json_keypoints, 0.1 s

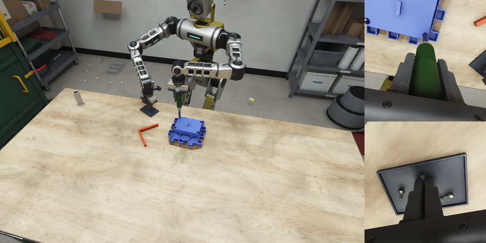R 467 -114 15, 0 -1 -100, 9 100 -1, 3. L 462 129 203, -1 1 -100, 33 -94 -1, 30. Base. Camera 1228 693 983, -58 -41 -71, -58 82 0
{"right": {"points": [466.9, -113.1, 135.0, 465.9, -125.3, 15.1, 468.0, -102.8, 14.9]}, "left": {"points": [463.3, 128.5, 323.1, 470.3, 105.3, 202.8, 453.5, 152.8, 203.3]}, "base": [0.0, 0.0, 0.000]}

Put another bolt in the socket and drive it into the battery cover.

{"right": {"points": [467.2, -113.2, 134.1, 466.5, -124.1, 14.1, 468.3, -104.2, 14.0]}, "left": {"points": [463.6, 130.2, 337.4, 466.0, 121.2, 217.3, 459.2, 140.4, 217.5]}}
